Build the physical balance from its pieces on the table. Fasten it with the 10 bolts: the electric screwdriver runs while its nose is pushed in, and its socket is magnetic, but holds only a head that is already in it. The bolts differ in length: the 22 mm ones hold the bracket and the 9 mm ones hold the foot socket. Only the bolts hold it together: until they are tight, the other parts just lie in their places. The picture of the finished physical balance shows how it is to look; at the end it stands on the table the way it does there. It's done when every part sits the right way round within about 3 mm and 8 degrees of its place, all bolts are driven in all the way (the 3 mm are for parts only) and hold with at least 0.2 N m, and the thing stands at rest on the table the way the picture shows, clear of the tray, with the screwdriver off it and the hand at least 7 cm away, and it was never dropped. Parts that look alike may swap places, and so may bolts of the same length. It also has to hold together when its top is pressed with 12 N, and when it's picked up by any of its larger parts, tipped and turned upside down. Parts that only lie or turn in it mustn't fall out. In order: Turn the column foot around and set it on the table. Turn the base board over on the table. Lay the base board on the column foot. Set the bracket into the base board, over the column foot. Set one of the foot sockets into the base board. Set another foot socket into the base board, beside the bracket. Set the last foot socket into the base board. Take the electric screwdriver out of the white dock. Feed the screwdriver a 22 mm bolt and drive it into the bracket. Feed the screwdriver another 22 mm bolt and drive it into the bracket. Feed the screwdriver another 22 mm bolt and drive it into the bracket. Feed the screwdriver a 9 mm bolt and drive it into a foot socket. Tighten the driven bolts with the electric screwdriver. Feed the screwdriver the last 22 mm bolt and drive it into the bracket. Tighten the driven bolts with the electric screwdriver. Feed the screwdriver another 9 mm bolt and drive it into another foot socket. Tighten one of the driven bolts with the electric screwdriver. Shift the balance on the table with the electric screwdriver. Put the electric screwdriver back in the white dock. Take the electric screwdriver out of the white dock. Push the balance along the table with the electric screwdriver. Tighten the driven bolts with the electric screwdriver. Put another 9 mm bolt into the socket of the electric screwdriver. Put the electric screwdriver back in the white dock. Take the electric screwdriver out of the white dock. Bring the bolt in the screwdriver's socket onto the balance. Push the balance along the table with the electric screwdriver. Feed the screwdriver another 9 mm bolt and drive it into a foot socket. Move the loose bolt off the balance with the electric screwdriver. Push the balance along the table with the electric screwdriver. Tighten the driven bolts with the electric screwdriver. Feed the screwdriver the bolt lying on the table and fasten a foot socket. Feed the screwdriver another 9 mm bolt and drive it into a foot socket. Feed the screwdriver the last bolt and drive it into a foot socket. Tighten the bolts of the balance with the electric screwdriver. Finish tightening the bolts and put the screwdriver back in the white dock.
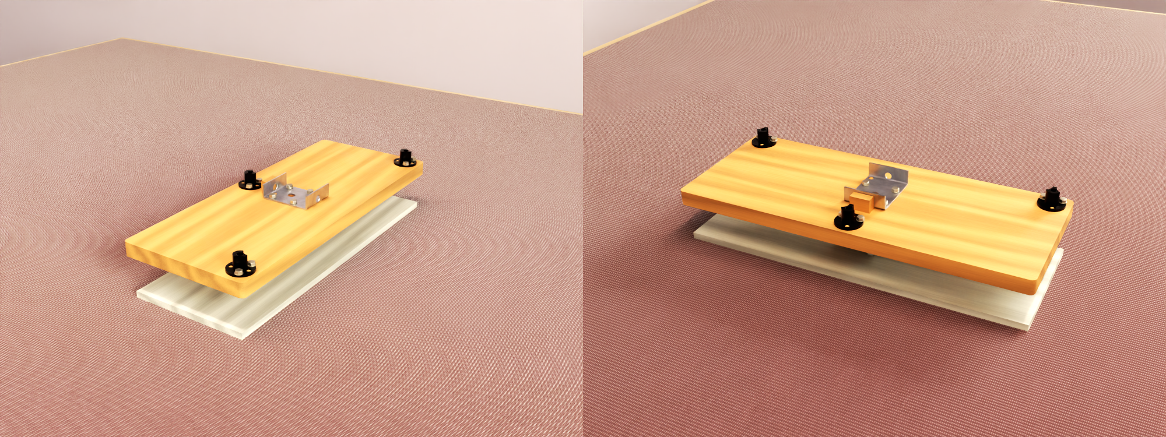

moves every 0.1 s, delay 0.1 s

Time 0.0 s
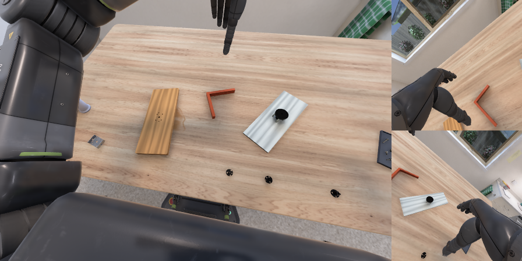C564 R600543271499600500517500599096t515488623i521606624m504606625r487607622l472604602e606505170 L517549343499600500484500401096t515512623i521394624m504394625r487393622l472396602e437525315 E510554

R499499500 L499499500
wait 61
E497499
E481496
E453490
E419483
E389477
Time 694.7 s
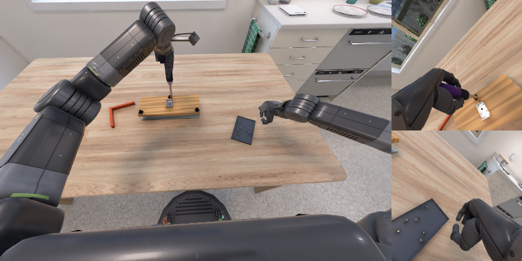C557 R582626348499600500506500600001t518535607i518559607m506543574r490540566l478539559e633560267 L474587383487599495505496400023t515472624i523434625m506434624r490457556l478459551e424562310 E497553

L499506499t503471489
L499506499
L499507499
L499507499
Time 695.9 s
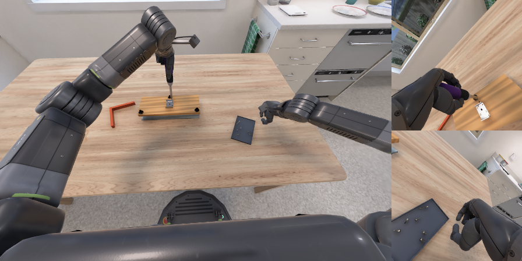C557 R582626349499600500506500600001t518535607i518559607m506543574r490540566l478539559e633560267 L474588384487599496505497400022t515472624i523435624m507434624r490457556l478459551e424563311 E497553

L498510499
hold
hold
hold
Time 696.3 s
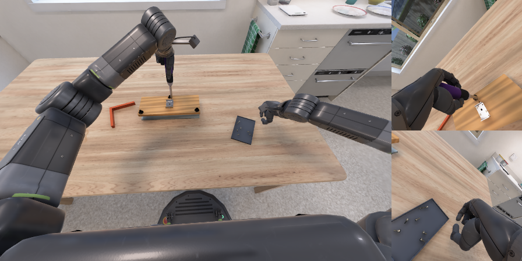C557 R582626349499600500506500600001t518535607i518559607m506543574r490540566l478539559e633560267 L474588384487599496505497400022t515472624i523435624m507434624r490457556l478459551e424563311 E497553

hold
hold
hold
L498510500t504471488
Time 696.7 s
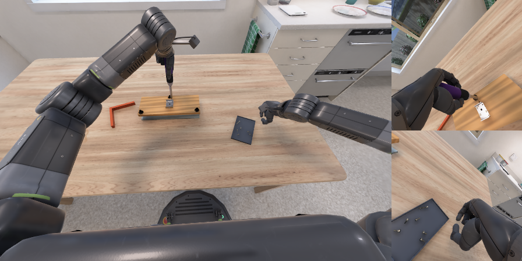C557 R582626349499600500506500600001t518535607i518559607m506543574r490540566l478539559e633560267 L474589384487599496505497400022t515472624i523435624m507434624r490457556l478459551e424563311 E497553

hold
L498510499i498513496
hold
hold
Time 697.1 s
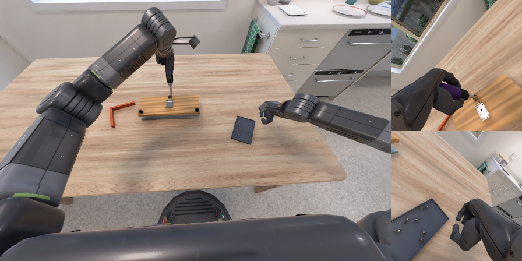C557 R582626349499600500506500600001t518535607i518559607m506543574r490540566l478539559e633560267 L474589384487599496505497400022t515472623i523435624m507435624r490457556l478459551e424563311 E497553

hold
L498510499
hold
L498510499
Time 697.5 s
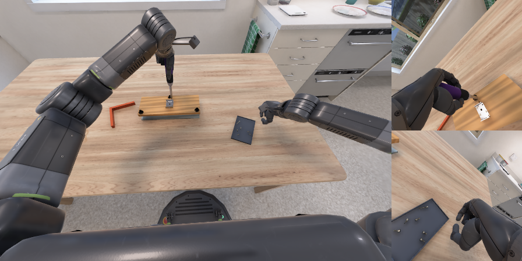C557 R582626349499600500506500600001t518535607i518559607m506543574r490540566l478539559e633560267 L474589384487599497505497400022t515472623i523435624m507435624r490457556l478459551e424563311 E497553

Lt505471489
hold
L498510499
hold
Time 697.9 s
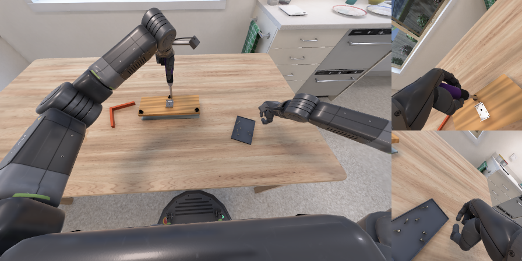C557 R582626349499600500506500600001t518535607i518559607m506543574r490540566l478539559e633560267 L474589384487599497505497400022t515472623i523435624m507435624r490457556l478459551e424563311 E497553

L498510499
hold
L498510499
hold
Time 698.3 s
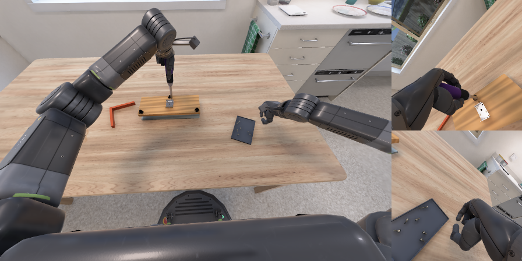C557 R582626349499600500506500600001t518535607i518559607m506543574r490540566l478539559e633560267 L474589384487599497505497400022t515472623i523435624m507435624r490457556l478459551e424563311 E497553

hold
Lt491475490i499514495
Lt483486495i499517495m499517494e536556494
Lt481488496i499516495
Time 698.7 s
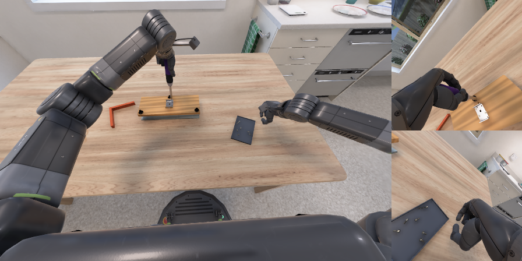C557 R582626349499600500506500600001t518535607i518559607m506543574r490540566l478539559e633560267 L474590384488599497506498400004t532457618i522438624m506436623r489459556l478459551e424564310 E497553

L494511497t481485494m499517493
Lt481484493i498512495m500518492
Lt480483492
L495510497t479483493
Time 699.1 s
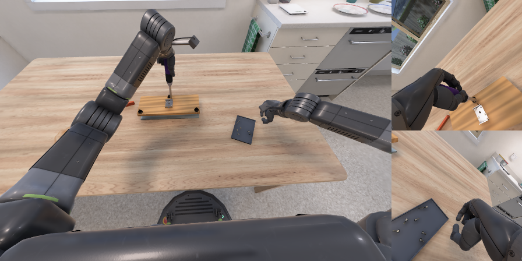C557 R582625348499600500506500600001t518535607i518559607m506543574r490540566l478539559e633560267 L474589384489599498504499400005t530459620i524442624m507437624r489458556l478459551e432577308 E497553

Lt478483492i498511496m498517493
L496511497m497516493
hold
Lt491480491m498515494
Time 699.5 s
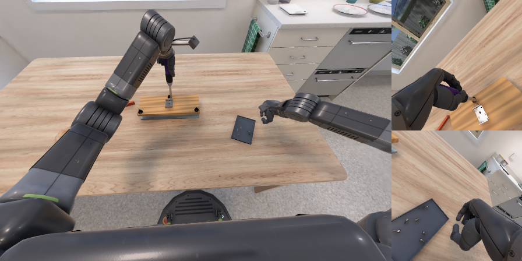C557 R582625348499600500506500600001t518535607i518559607m506543574r490540566l478539559e633560267 L475589384489599498504499400005t529459620i524442624m507437624r489458556l478459551e433577309 E497553

hold
hold
Le507508498
L495508498t490484493i498510496m500514494
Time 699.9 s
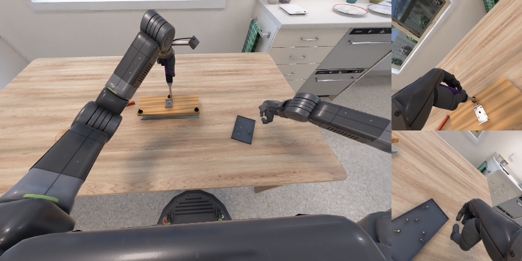C557 R582625348499600500506500600001t518535607i518559607m506543574r490540566l478539559e633560267 L474589384489599498504499400004t530458620i524442624m505437624r489458556l478459551e433577309 E497553

L495505497t489485494i498509497m500513495e501499501
L495502497t489486495
L495499497t489487495i498509497m500512495e496491502
L496499497
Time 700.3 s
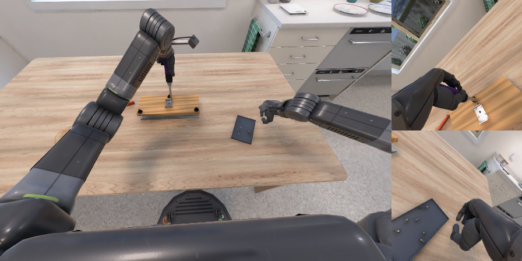C557 R581625348499600500506500600001t518535607i518559607m506543574r490540566l478539559e633560267 L474589383489599498504498400004t530458620i524441624m505437624r489458556l478459551e433577308 E497553

Lt489488495
Li498508497m500512496
hold
hold
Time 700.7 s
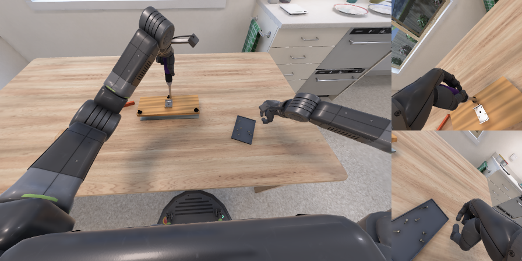C557 R582625348499600500506500600001t518535607i518559607m506543574r490540566l478539559e633560266 L474588383489599497504498400004t530459620i524441624m505437624r489458556l478459551e432576308 E497553

Lt489488496
hold
hold
hold
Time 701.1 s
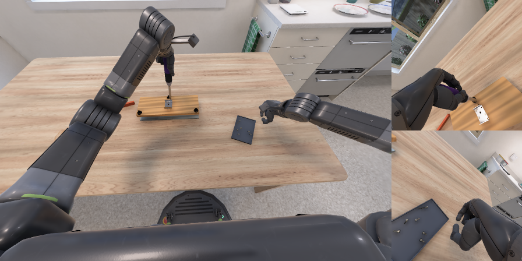C557 R582625348499600500506500600001t518535607i518559607m506543574r490540566l478539559e633560266 L474588383488599497505497400005t530459621i523441624m505437625r489458556l478459551e433576308 E497553

Lm500511495
hold
hold
hold
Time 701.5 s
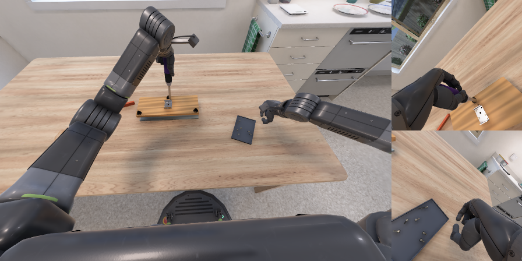C557 R582625348499600500506500600001t518535607i518559607m506543574r490540566l478539559e633560266 L474588383488599497505497400004t530459621i523441624m505437625r489458556l478459551e433576309 E497553

Li499507497
hold
hold
hold
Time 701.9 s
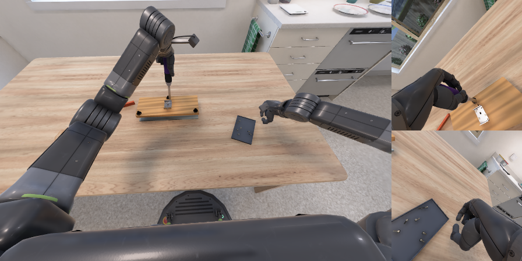C557 R582625348499600500506500600001t518535607i518559607m506543574r490540566l478539559e633560266 L474588383488599496505497400004t530459621i523442624m505437625r489458556l478459551e433576309 E497553

Lt489486495i499508498m500513496
hold
hold
hold
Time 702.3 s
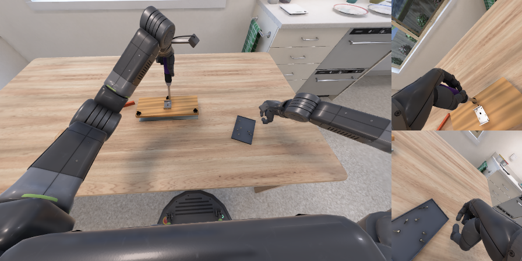C557 R582625348499600500506500600001t518535607i518559607m506543574r490540566l478539559e633560267 L474588383488599496505497400004t530459621i524442624m506437625r489458556l478459551e433576309 E497553

hold
hold
Lt490485494
hold
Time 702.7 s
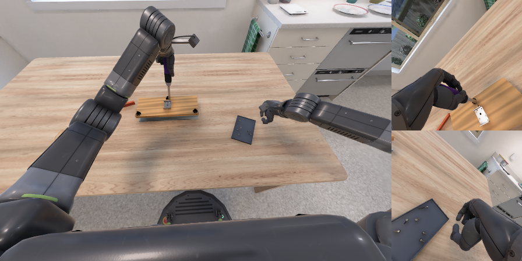C557 R582625348499600500506500600001t518535607i518559607m506543574r490540566l478539559e633560266 L474588383487599496505497400004t529459621i524443624m506438625r489458556l478459551e433576309 E497553

hold
Lm500512494
hold
hold
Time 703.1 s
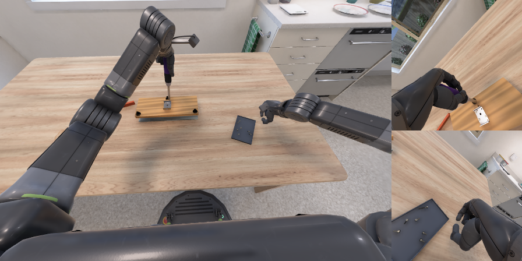C557 R582625348499600500506500600001t518535607i518559607m506543574r490540566l478539559e633560267 L474588383487599496505497400004t529459621i524443624m506438625r489458556l478459551e433576309 E497553

Lt495490497i499504499m500508497
Lt498498500i500501500m500502500r500500499e497496501
L496500499499500499500t500501500i500499500m500499500r500500499
L489499499497499496500t499501500i500499500m500499500r500500499e487491500
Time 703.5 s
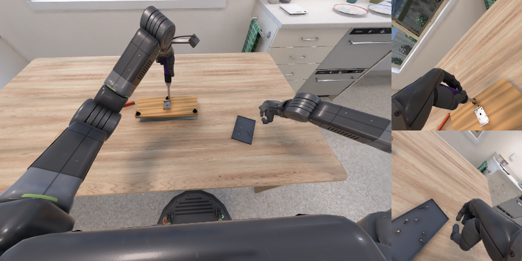C557 R582625348499600500506500600001t518535607i518559607m506543574r490540566l478539559e633560267 L474588383487599496505497400005t530460621i524443625m506438625r489458556l478459551e432575309 E497553

L485498499496499494500t499502500i500498500m500498500r501500500e484489500
L488499500t498503500i500497500m500498500
L494500500t493510502i500492500m500493500r501501502l500501501e494494501
L499501499499500500500t491516503i500489500r501503504l501503503
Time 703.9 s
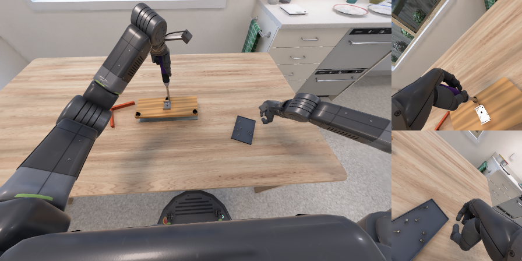C557 R582625348499600500506500600001t518535607i518559607m506543574r490540566l478539559e633560266 L470588383493599492505493400010t532462621i524439625m506434625r489458557l478459551e427572309 E497553

L499502499t489518504m500496500r501501507l501502505
L499503499t486515503i500496501r501501507
Lt484509501r501500506
Lt484504499r501500507l500500502
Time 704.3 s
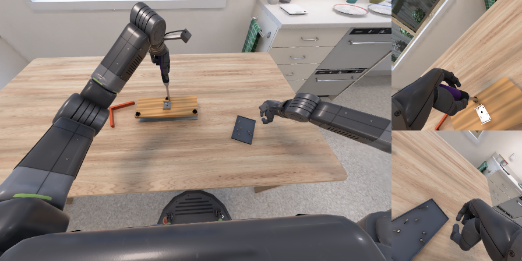C557 R582625348499600500506500600001t518535607i518559607m506543574r490540566l478539559e633560267 L470588383492599492506492400036t521481625i524429625m506429626r490460562l479461556e427571309 E497553

Lt489500499r500499507
Lt494498499r500498506l500500502
Lt499497500l500500502
Lt502496500r500499502
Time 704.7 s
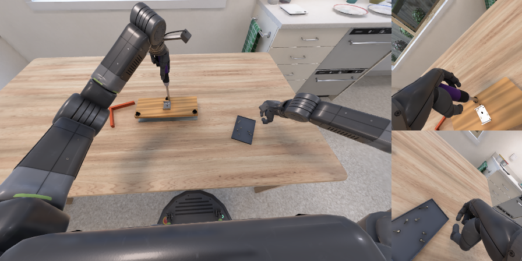C557 R582625348499600500506500600001t518535607i518559607m506543574r490540566l478539559e634560267 L470588383492599492506492400039t505484624i524429626m506429626r490460571l479461558e427571309 E497553

Lt504495500r499500500
Lt505495500r500501499
Lt505496500
L500501499t505498500m500501500r500500496
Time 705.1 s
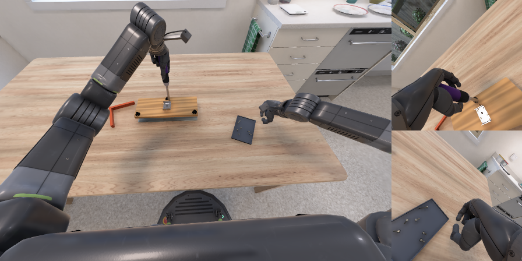C557 R582625348499600500506500600001t518535607i518559607m506543574r490540566l478539559e634560267 L470588383492599492506492400035t509479624i524429626m506429626r490460571l479461559e427571309 E497553

L500500498t504497500r500500498
Lt504498500i499502500r500499496
Lt502499500i499507500m500505500r500500497
L499501498m500505500
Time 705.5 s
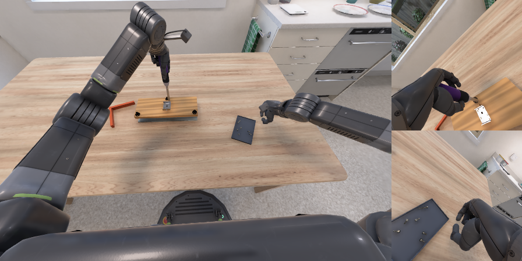C557 R582625348499600500506500600001t518535607i518559607m506543574r490540566l478539559e634560267 L470588383492599492506492400034t514479624i524430626m506430626r490459568l479461559e427571309 E497553

Li500507500m500505500
Li500507500m500506500
Li500507500m500505500
Lm500503500
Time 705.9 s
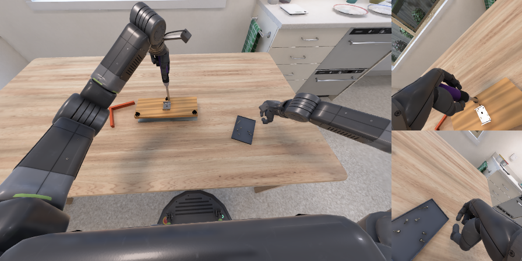C557 R582625348499600500506500600001t518535607i518559607m506543574r490540566l478539559e634560267 L470588383492599492506492400027t515479624i523438626m506436626r490460567l479461559e426571309 E497553

Lt501488498i499506498m500504498r500500498l500500499
Lt502478495i498509496m500508496r500500497l501500497
Lt503472492i498512494m500512494
Lr500500497l501499497
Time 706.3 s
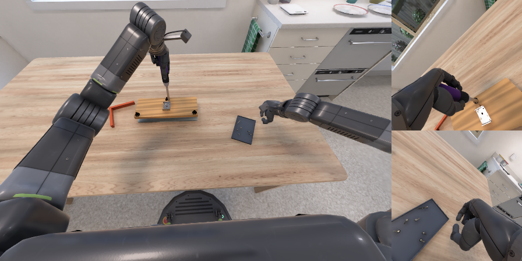C557 R582625348499600500506500600001t518535607i518559607m506543574r490540566l478539559e634560266 L470588383492599492506492400023t515478624i523441626m506438625r490460566l479461558e426571309 E497553

Lt502474492i498512495r500500497
Lr500500497l501500498
Lr500500497l500500498
Ll500500498e514515499
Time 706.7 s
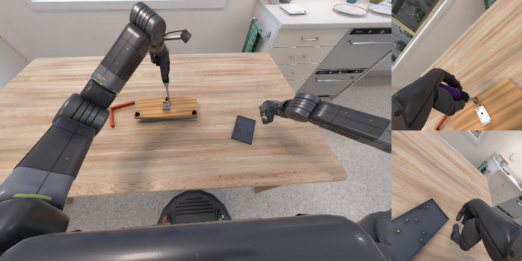C557 R582625348499600500506500600001t518535607i518559607m506543574r490540566l478539559e634560267 L470588383492599491506492400022t515477624i524441625m507438625r490460563l479460555e426571309 E497553

Lr500500497l500500498
Ll500499498
Lr500500497
hold
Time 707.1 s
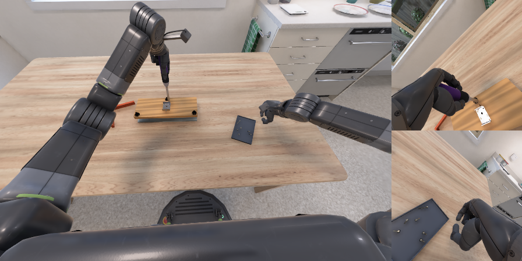C557 R582625348499600500506500600001t518535607i518559607m506543574r490540566l478539559e633560267 L470588383492599491506492401022t515477624i524441625m507438625r490460561l479460553e430574309 E497553

Lr500499497l500499499
hold
Li498511496r500499497l500499499
hold
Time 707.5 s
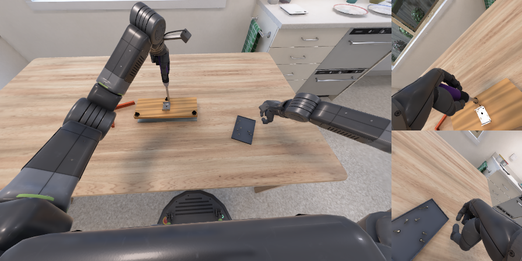C557 R582625348499600500506500600001t518535607i518559607m506543574r490540566l478539559e634560267 L470588383492599491506492401022t515477624i524441625m507438625r490459559l478459552e430574309 E497553

Lr500499498
hold
L500500499
Lr500499498
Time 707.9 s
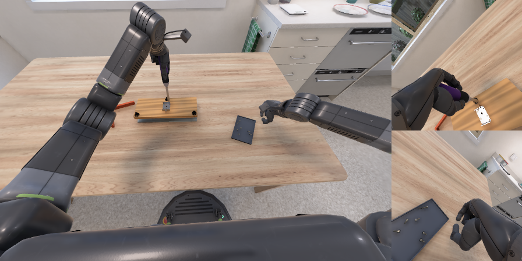C557 R582625348499600500506500600001t518535607i518559607m506543574r490540566l478539559e634560267 L470588383492599491506491401022t515477624i524441625m507438625r490459558l478458551e430574309 E497553

hold
hold
Lr500499499
hold
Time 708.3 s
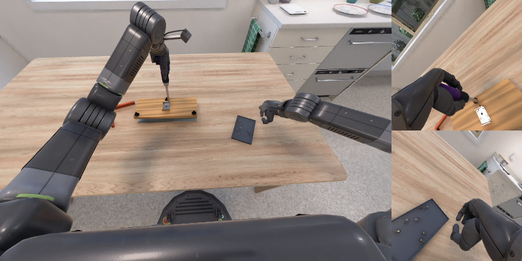C557 R582625348499600500506500600001t518535607i518559607m506543574r490540566l478539559e633560267 L470588383492599491506491401022t515477624i524441625m507438625r490458557l478458551e430574309 E497553

hold
hold
hold
hold
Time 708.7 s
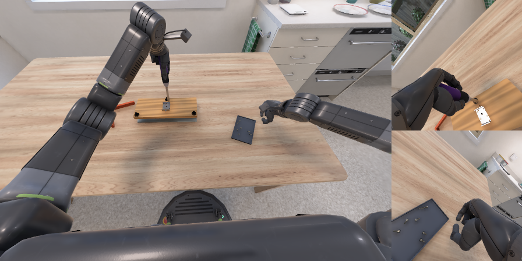C557 R582625348499600500506500600001t518535607i518559607m506543574r490540566l478539559e633560267 L470588383492599491506491401022t515477624i524442625m507438625r490458557l478458551e430574309 E497553

hold
hold
hold
hold
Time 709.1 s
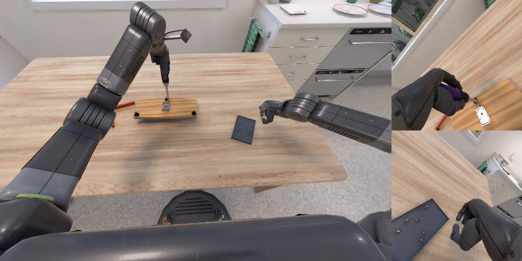C557 R582625348499600500506500600001t518535607i518559607m506543574r490540566l478539559e634560267 L470588383492599491506491401022t515477624i524442625m507439625r490458557l478458551e430574309 E497553

Li498510497r500499499
hold
hold
hold
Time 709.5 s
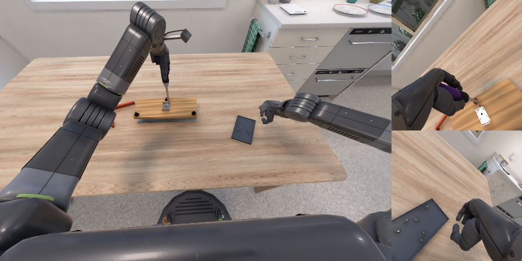C557 R582625348499600500506500600001t518535607i518559607m506543574r490540566l478539559e634560267 L470588383492599491506491401022t515477624i524442625m507439625r490458557l478458551e430574309 E497553

L501500497502500501500
L503500494505500502500e494503498
L505500490507500504500e489502497
L507499487509500505500
